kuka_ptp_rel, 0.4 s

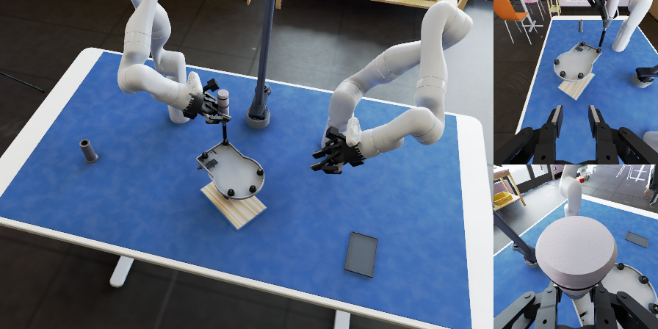R joints 4 13 -8 105 -45 84 -57, 308 -58 349, -38 67 -64, 87 50 1, 35. L joints -70 29 -68 98 -20 75 100, 418 270 350, 0 -72 -70, -100 0 0, 39. Camera 1166 220 1309, -57 -13 -81, -24 97 2

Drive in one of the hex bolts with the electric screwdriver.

R: PTP_REL {A1 0.16, A2 0.54, A3 -0.09, A4 1.00, A5 -0.14, A6 -1.25, A7 0.94}
R: GRIP(0.0)
